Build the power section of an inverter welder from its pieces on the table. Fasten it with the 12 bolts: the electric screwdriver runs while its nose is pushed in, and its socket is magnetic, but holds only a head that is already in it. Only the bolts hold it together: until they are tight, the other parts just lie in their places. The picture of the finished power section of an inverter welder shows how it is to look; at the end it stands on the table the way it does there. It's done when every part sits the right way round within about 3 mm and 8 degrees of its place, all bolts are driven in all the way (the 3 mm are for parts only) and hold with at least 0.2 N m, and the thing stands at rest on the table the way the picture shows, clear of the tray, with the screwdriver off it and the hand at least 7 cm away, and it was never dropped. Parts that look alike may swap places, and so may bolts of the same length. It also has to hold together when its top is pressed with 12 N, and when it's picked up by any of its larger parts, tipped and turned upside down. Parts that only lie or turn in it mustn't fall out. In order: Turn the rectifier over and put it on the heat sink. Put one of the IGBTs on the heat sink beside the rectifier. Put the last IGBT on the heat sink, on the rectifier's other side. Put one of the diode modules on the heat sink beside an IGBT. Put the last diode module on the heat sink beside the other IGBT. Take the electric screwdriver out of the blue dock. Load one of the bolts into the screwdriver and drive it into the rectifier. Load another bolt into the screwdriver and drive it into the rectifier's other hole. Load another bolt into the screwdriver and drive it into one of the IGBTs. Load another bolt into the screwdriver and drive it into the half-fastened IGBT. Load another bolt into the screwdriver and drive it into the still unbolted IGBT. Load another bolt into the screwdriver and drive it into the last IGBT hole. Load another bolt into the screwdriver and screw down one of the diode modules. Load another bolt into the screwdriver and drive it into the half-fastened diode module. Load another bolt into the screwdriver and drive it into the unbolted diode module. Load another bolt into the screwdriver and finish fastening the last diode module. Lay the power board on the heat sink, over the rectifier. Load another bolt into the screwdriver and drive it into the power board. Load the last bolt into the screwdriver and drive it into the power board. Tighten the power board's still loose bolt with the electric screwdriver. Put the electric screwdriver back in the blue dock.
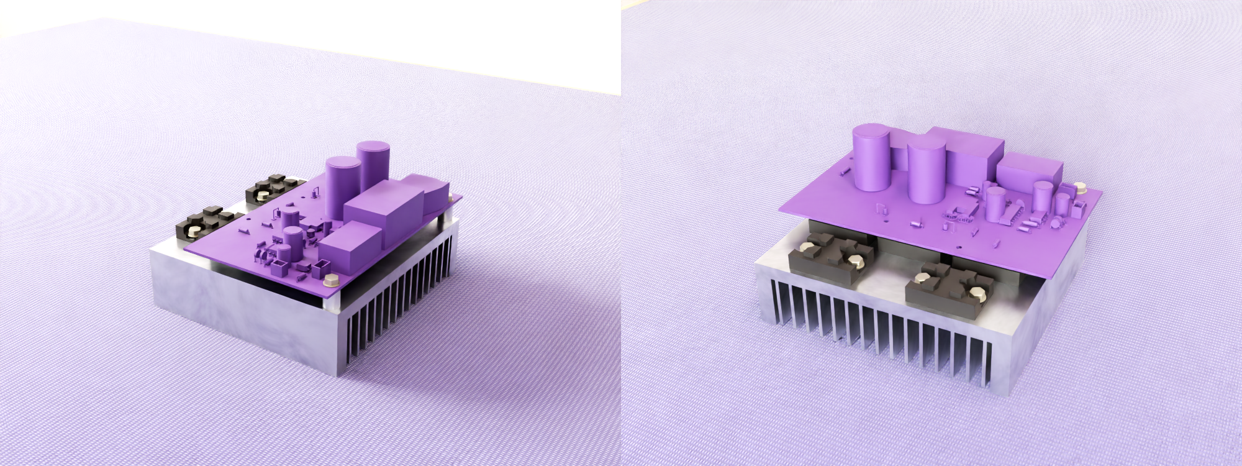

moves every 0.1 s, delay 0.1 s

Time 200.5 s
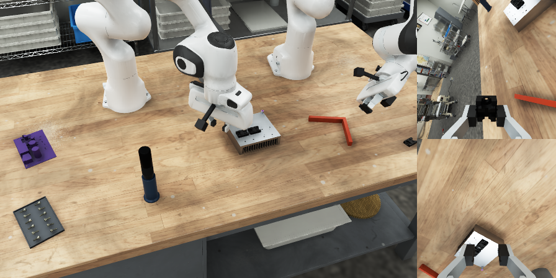C543 R507690468500600500425500566031e433568527 L627693495434544439487574567024e649586604

R490491489500533501500
R491490489499533500500
R491490489499533500500
R490491489500533500500
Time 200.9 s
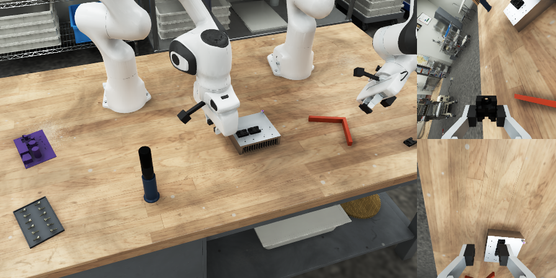C543 R503686463500600500465500594031e434567531 L627693495434544439488574567024e649586604

R490490488500533500500
R490490489500532500500
R490491489500532500500
R485493490500528500500
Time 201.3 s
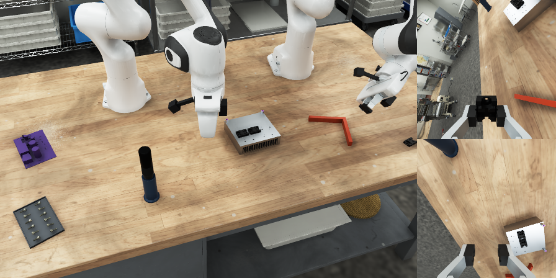C543 R499682458500600500513500599031e434566534 L627693495434544439488574567024e649586604

R480494491500523501500
R472495492500517501500
R465497493500511500500
R458500494500505500500
